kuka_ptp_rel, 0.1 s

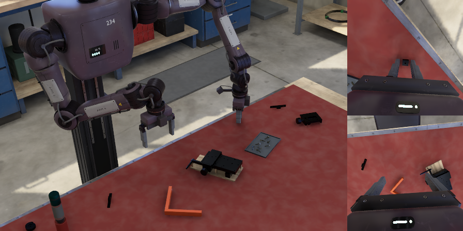R joints 8 -6 -43 105 3 -114 41, 373 51 188, 0 0 -100, 0 100 0, 110. L joints 80 82 -136 86 -34 2 136, 291 538 16, 1 0 -100, -65 76 -1, 29. Torso joints 820. Base. Camera 1607 -727 1263, -68 47 -56, 59 80 -5

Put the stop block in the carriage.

L: GRIP(0.0)
